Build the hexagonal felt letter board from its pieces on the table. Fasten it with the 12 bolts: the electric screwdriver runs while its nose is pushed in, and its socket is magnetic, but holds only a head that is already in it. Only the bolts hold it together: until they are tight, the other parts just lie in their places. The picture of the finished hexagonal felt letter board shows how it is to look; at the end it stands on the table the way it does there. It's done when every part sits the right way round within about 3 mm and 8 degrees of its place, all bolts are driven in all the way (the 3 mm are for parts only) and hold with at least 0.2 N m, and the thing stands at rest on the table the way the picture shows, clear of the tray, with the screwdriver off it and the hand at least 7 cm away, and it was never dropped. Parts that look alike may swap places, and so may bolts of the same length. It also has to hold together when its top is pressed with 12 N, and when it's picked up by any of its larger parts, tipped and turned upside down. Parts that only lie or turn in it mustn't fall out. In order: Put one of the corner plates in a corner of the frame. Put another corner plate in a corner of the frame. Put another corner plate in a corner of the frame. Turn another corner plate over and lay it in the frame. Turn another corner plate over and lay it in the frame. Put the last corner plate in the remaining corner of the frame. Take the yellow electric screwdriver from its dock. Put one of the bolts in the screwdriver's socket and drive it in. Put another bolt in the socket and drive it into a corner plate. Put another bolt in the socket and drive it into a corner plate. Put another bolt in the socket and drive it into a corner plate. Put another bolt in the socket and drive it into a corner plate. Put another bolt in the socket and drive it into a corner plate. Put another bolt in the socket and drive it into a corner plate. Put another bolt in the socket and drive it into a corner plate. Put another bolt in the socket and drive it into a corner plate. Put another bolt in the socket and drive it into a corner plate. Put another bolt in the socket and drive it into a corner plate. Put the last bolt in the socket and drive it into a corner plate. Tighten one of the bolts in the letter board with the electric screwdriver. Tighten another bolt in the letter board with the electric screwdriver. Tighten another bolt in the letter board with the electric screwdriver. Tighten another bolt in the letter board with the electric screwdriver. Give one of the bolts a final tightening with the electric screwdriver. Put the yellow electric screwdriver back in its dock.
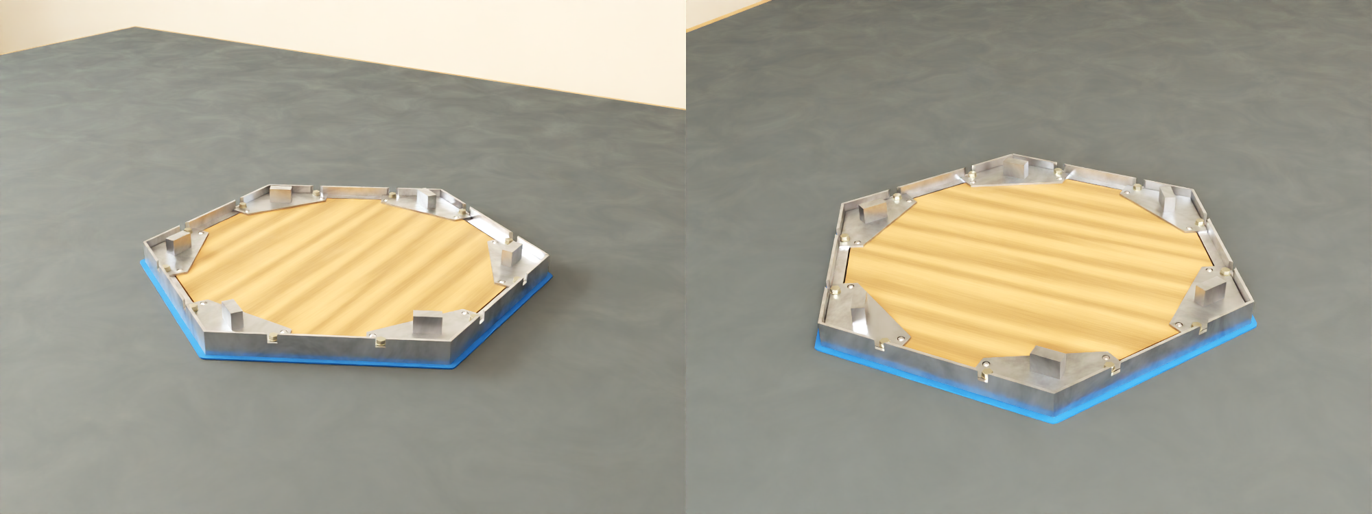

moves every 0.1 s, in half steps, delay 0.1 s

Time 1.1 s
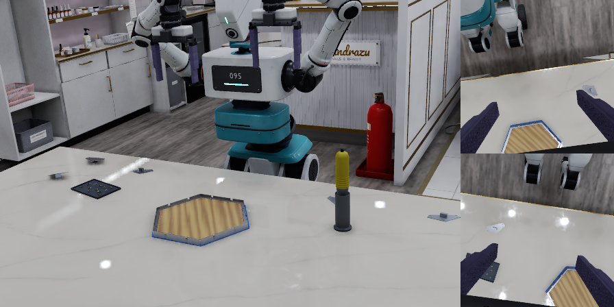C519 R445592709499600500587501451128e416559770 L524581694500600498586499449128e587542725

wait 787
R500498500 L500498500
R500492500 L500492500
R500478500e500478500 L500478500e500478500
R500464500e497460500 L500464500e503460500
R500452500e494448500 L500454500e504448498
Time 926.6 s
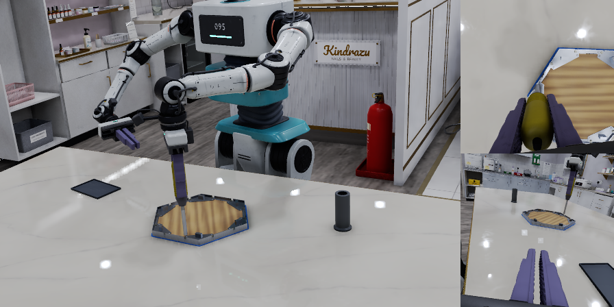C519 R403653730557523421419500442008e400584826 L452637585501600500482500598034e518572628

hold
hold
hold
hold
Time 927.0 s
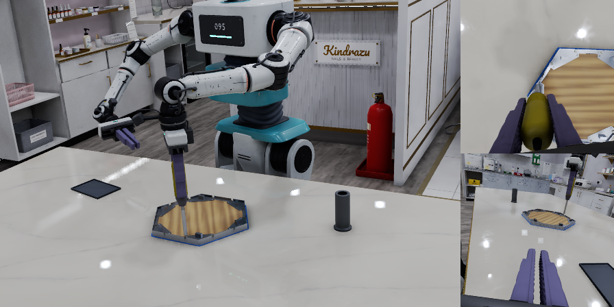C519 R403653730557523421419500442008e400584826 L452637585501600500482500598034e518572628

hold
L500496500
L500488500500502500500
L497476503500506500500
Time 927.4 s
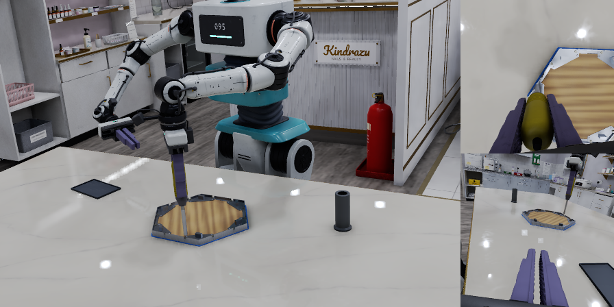C519 R403653730557523421419500442008e400584826 L452637585501600500482500598034e518572628

L489466512500512500500
L476466527501518499500
L454480547500524500500
L439494561500530500500e462494514
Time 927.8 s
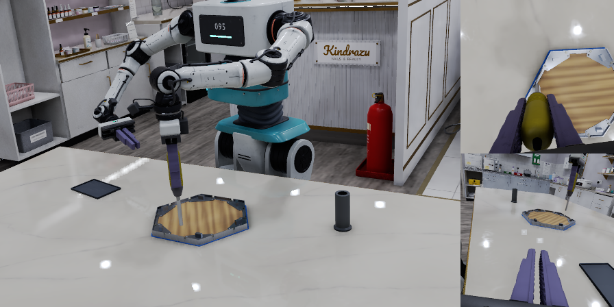C519 R403653730557523421419500442008e400584826 L448631589501600500493500600034e517569628

L434502567500532500500
L436504564500528500500
L449516553500524500500
L462524538501518501500
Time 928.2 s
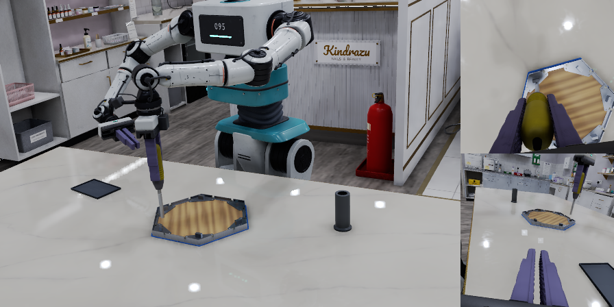C519 R403653730557523421419500442008e400584826 L433632604502600499515500599034e508569632

L477524522501512501500
L488516510500506500500
L496506502500502500500
hold
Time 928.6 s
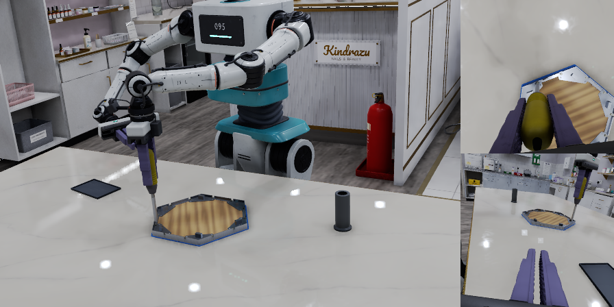C519 R403653730557523421419500442008e400584826 L429637608502600500523500597034e503571636

hold
hold
hold
hold
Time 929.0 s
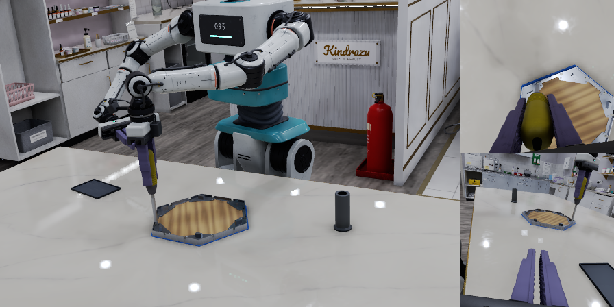C519 R403653730557523421419500442008e400584826 L429637608501600500523500597034e503572636

hold
hold
hold
hold
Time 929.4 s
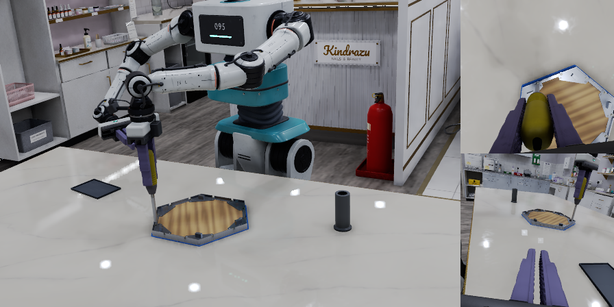C519 R403653730557523421419500442008e400584826 L429637608501600500523500597034e503572636

hold
hold
hold
hold
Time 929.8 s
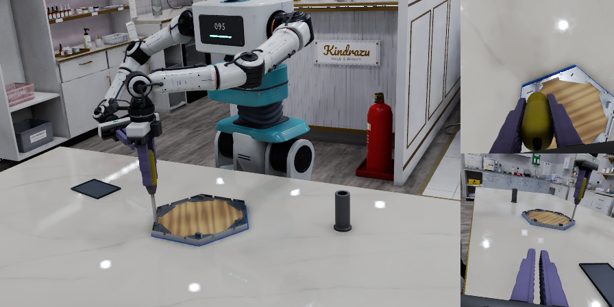C519 R403653730557523421419500442008e400584826 L429637608501600500523500597034e503572636

hold
hold
hold
hold
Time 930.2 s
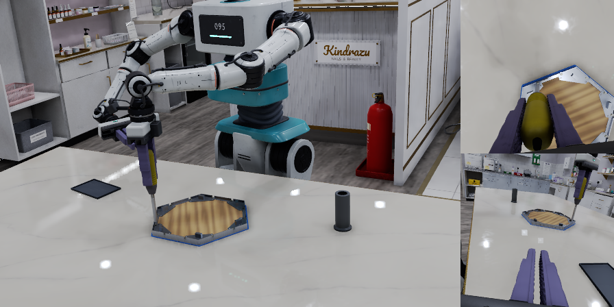C519 R403653730557523421419500442008e400584826 L429637608501600500523500597034e503572636

hold
hold
hold
hold
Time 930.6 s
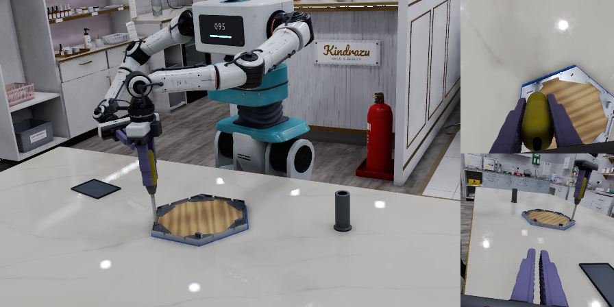C519 R403653730557523421419500442008e400584826 L429637608501600500523500597034e503572636

hold
hold
hold
hold
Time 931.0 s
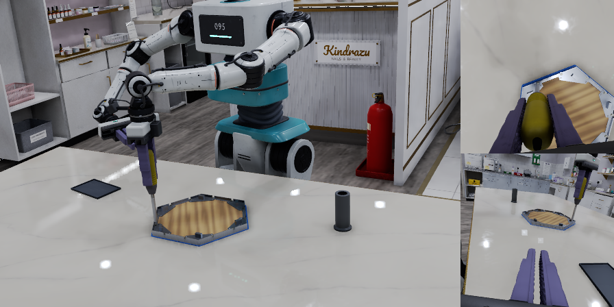C519 R403653730557523421419500442008e400584826 L429637608501600500523500597034e503572636

hold
hold
hold
hold
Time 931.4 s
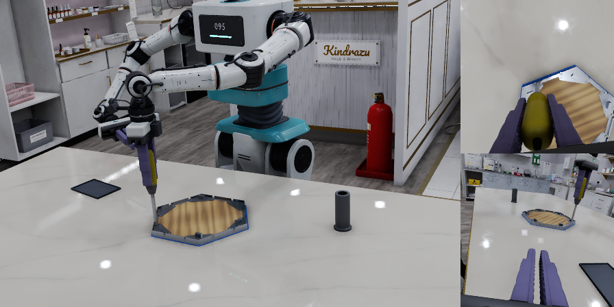C519 R403653730557523421419500442008e400584826 L429637608501600500523500597034e503572636

hold
hold
hold
hold
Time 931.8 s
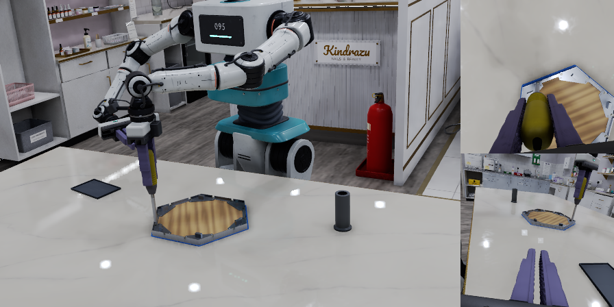C519 R403653730557523421419500442008e400584826 L429637608501600500523500597034e503572636

hold
hold
hold
hold
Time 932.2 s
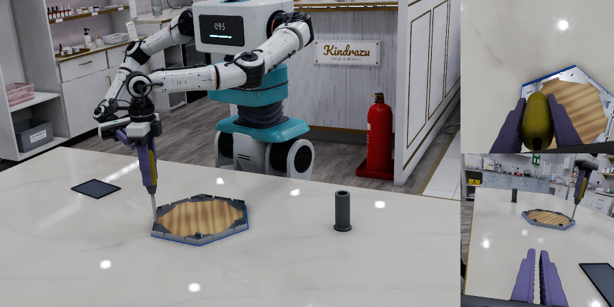C519 R403653730557523421419500442008e400584826 L429637608501600500523500597034e503572636

hold
hold
hold
hold
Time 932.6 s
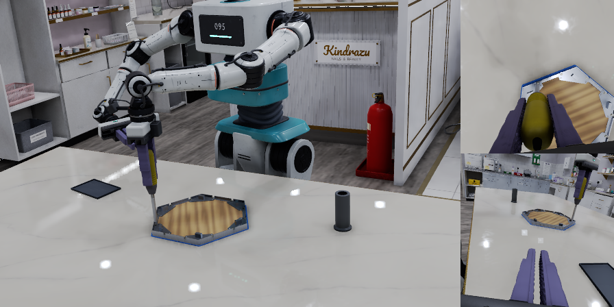C519 R403653730557523421419500442008e400584826 L429637608501600500523500597034e503572636

hold
hold
hold
hold
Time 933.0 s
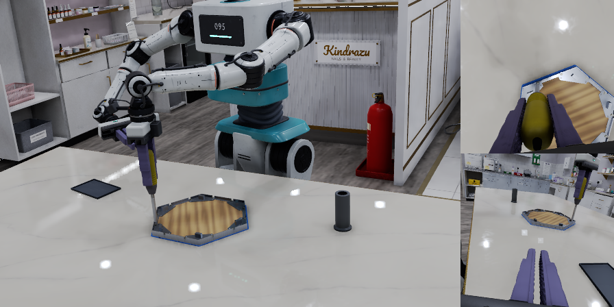C519 R403653730557523421419500442008e400584826 L429637608501600500523500597034e503572636

hold
hold
hold
L499498501
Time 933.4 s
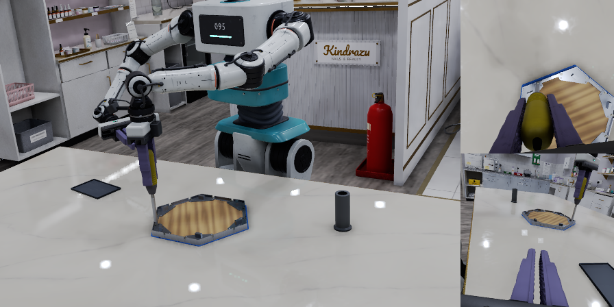C519 R403653730557523421419500442008e400584826 L429637608501600500523500597034e503572636

L497502503500490500500
L495508506500476500500
L496508504500470500500
L499506501500472500500
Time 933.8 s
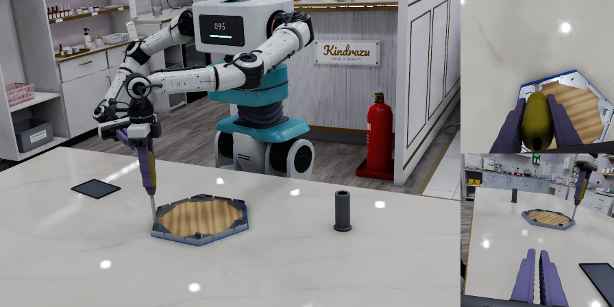C519 R403653730557523421419500442008e400584826 L428639608501600500511499599034e502572636

L500502500500482500500
hold
hold
hold
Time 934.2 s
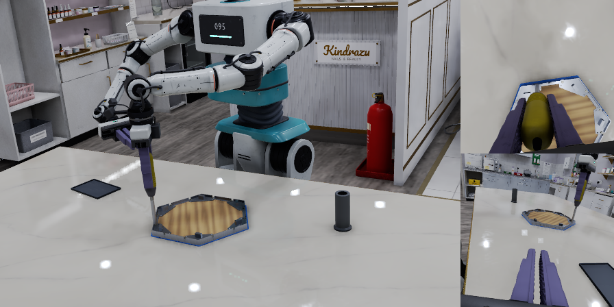C519 R403653730557523421419500442008e400584826 L428639608501600501500499600034e502573637

hold
hold
hold
L500500500
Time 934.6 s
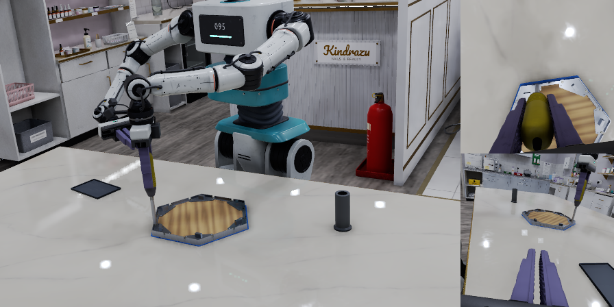C519 R403653730557523421419500442008e400584826 L428639608501600501501499600034e502573637

L500502500
L501504501
L500502500
L500502500
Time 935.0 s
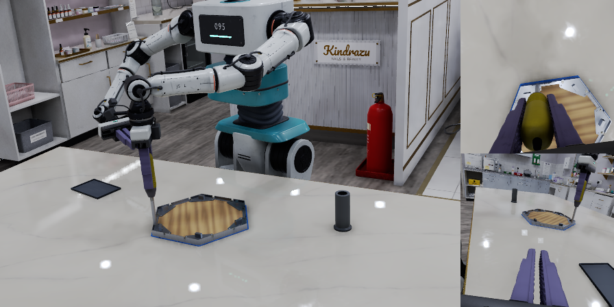C519 R403653730557523421419500442008e400584826 L429640608501600500501500600033e502573637

hold
hold
hold
L500502500
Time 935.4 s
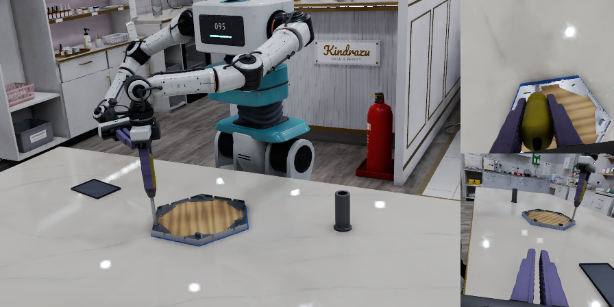C519 R403653730557523421419500442008e400584826 L428640608502600500501500600034e501573637

L501510499
L501516499
L501506499
L503494500e503490497
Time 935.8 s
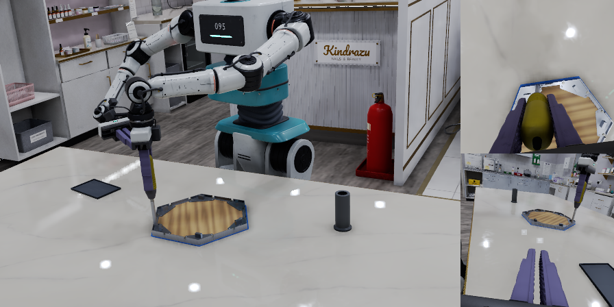C519 R403653731557523421419500442008e400584826 L428641608500600500501500600033e502574637

L501494501
hold
hold
hold
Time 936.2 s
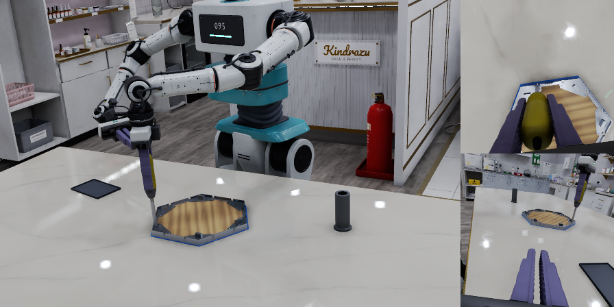C519 R403653730557523421419500442008e400584826 L428640608501600500501500600034e502573637

hold
L500498503497516500500
L500498500500540500500
L497500500499568499500
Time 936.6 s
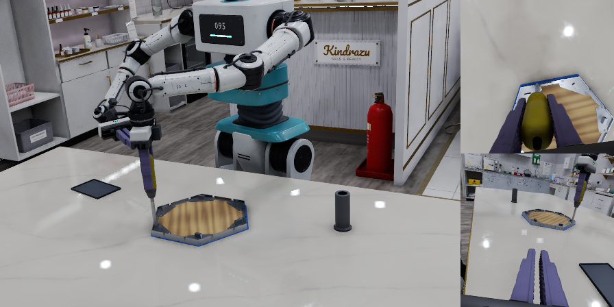C519 R403653730557523421419500442008e400584826 L428640608501600500510500600033e502573637

L500500500500592500500
L500500500500604500500
L500500500500608500500e504494496
L500500500500610500500
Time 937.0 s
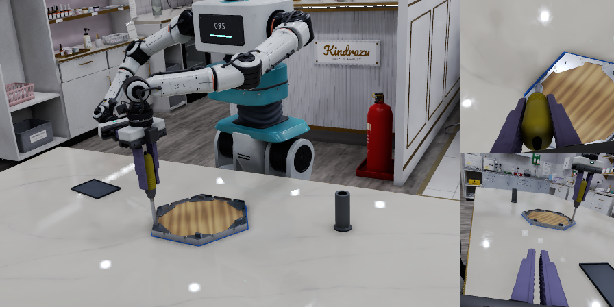C519 R403653730557523421419500442008e400584826 L427640611502600499571499570034e501572637

L501500499501608501500
L501500499501608501500e510494495
L500502500499608501500
L500500500499608501500
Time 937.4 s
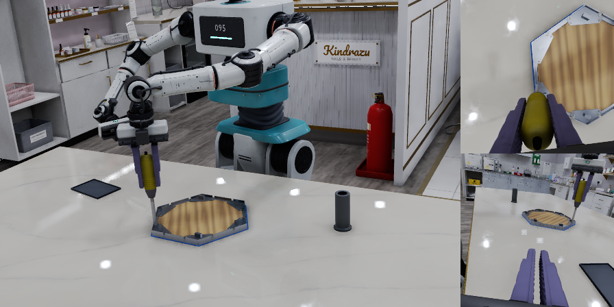C519 R403653730557523421419500442008e400584826 L427640614501600499600499496033e501571636

L501498499500608503500
L499500499500608500500e501492501
L499500499500608500500
L499500499500608500500
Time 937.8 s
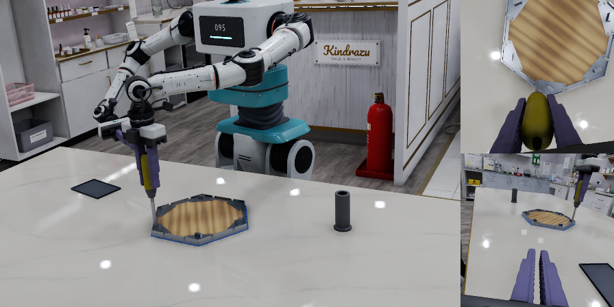C519 R403653730557523421419500442008e400584826 L431640616499600499565500424033e502570635

L500500500499608499500
L500500500500608500500e500492500
L501500499500608500500
L500500500499610499500
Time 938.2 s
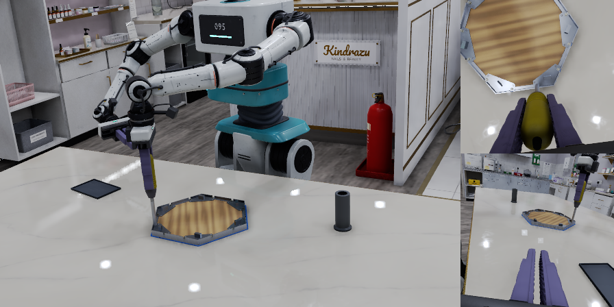C519 R403653730556523421419500442008e400584826 L434640615498600500488500401033e502569635

L500500497499608499500
L500500497500608497500
L501502499499608501500e503494497
L501502499500608500500
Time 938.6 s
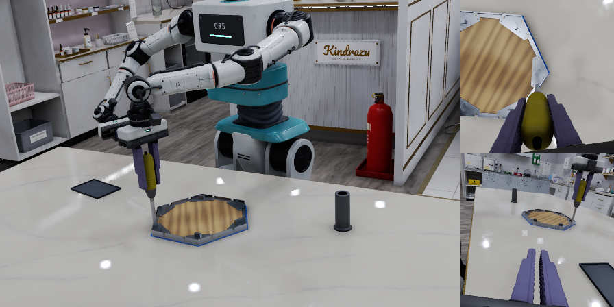C519 R403653730557523421419500442008e400584826 L435640612499600501419500441033e502569636

L500500497497608500500
L500502497499608499500
L501502499500608503500
L501502499500608503500
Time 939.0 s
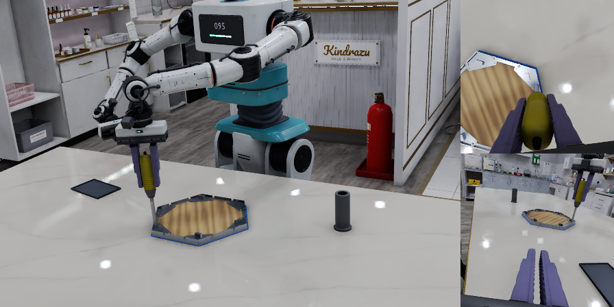C519 R403653731557523421419500442008e400584826 L434640609501600501402501519033e500568636

L500502497500608503500e505494494
L500502497501592501500
L501502499500568503500
L499502501500540500500
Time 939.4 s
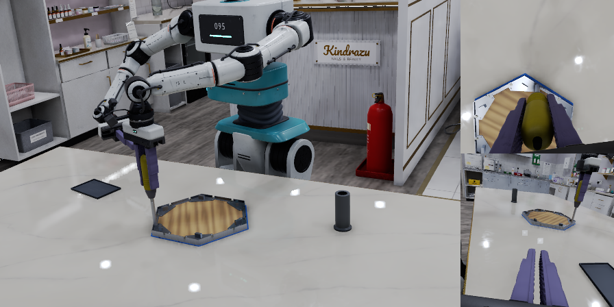C519 R403653731557523421419500442008e400584826 L431640607501600501440500580033e502567635

L500502500501516499500
hold
hold
hold
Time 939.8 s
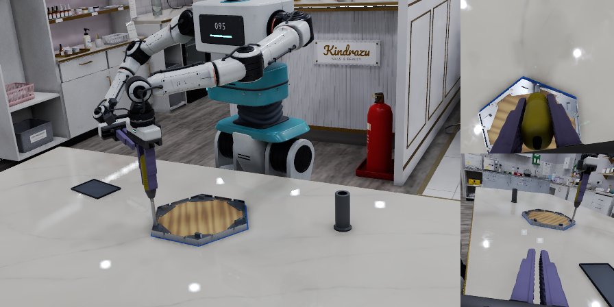C519 R403653730557523421419500442008e400584826 L431640607500600501450499587033e502567635

L499500501497494497500
L500500500499474499500
L500500500499448501500
L500500500500420500500
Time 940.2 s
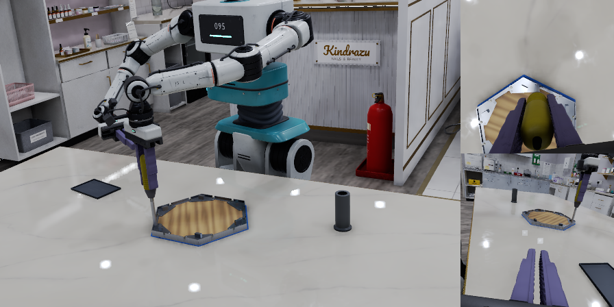C519 R403653731557523421419500442008e400584826 L431640607501600501439500580033e501567636

L500502500500400500500e499498501
L499500501501392499500
L500500503500390500500
L499500501500390500500
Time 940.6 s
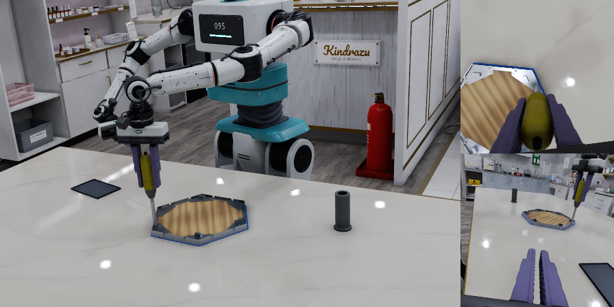C519 R403653730557523421419500442008e400584826 L434640608500600502402500518033e501567636

L499500501500392500500
L500500500499390501500e508500494
L499500501500392500500
L499498499501392499500
